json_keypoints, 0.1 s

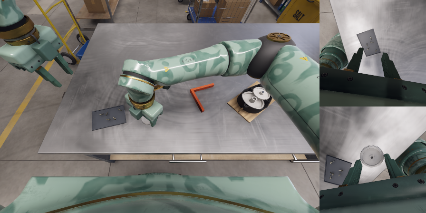R 354 48 866, -1 0 -100, -63 -78 0, 53. L 432 298 1002, 0 -1 -100, 96 -29 0, 44. Base. Head 0 60. Camera 163 0 1284, 50 0 -87, 0 -100 0
{"right": {"points": [355.1, 47.6, 986.3, 377.4, 76.5, 866.2, 331.1, 19.6, 866.4]}, "left": {"points": [432.0, 299.4, 1121.6, 462.1, 288.4, 1001.7, 401.0, 306.9, 1001.6]}, "base": [0.0, 0.0, 0.000], "head": [0.000, 1.046]}

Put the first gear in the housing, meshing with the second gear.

{"right": {"points": [355.8, 48.1, 999.9, 374.8, 72.9, 879.7, 334.7, 23.6, 880.0]}, "left": {"points": [432.1, 299.2, 1121.7, 462.2, 288.3, 1001.7, 401.1, 306.7, 1001.7]}, "base": [0.0, 0.1, 0.000], "head": [-0.003, 1.044]}
